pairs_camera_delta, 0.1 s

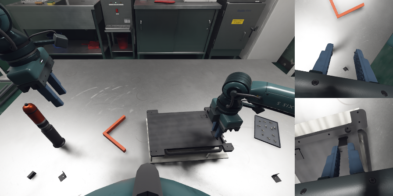R 257 124 524, 6 75 66, 6 65 -76, 16. L -249 -5 400, 17 68 72, 26 67 -69, 40. Base. Head 0 44. Camera 1322, 0 -72 -69

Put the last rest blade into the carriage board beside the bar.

R: position x=+0 y=+2 z=+1 rotation rx=+1.0 ry=-0.7 rz=+0.7 grip=-16 | L: position x=+0 y=+0 z=+0 | base forward=+0 left=+0 turn_left=+0.0
